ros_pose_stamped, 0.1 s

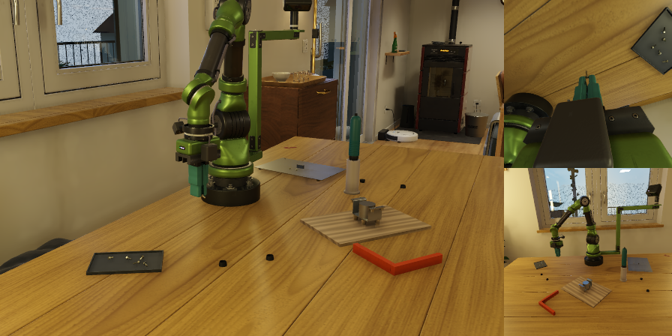R 76 -292 873, -2 0 -100, -26 -96 1, 6. Camera 716 -1305 1244, -43 87 -26, 90 45 1
pose: {position: {x: 0.0761, y: -0.2925, z: 0.8733}, orientation: {x: 0.991, y: -0.132, z: -0.010, w: 0.004}}
gripper: {position: 0.0060}

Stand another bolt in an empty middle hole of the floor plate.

pose: {position: {x: 0.0911, y: -0.2515, z: 0.8992}, orientation: {x: 0.985, y: -0.162, z: -0.051, w: -0.009}}
gripper: {position: 0.0000}
